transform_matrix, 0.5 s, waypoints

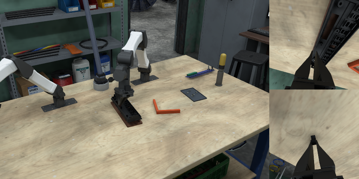R 213 -680 33, 0 1 -100, 55 83 0, 13. L 341 -57 76, 22 -17 -96, 10 98 -15, 10. Camera 1456 -687 853, -74 48 -48, 54 84 0
right matrix: -0.834 0.552 -0.004 0.213 0.552 0.834 0.005 -0.680 0.006 0.002 -1.000 0.033; gripper: 0.013
left matrix: -0.971 0.095 0.218 0.341 0.060 0.984 -0.166 -0.057 -0.231 -0.148 -0.962 0.076; gripper: 0.010

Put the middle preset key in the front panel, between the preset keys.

right matrix: -0.710 0.703 0.050 0.281 0.702 0.699 0.139 -0.552 0.063 0.133 -0.989 0.044; gripper: 0.010
left matrix: -0.970 -0.091 0.225 0.276 -0.214 0.758 -0.616 -0.184 -0.114 -0.646 -0.755 0.084
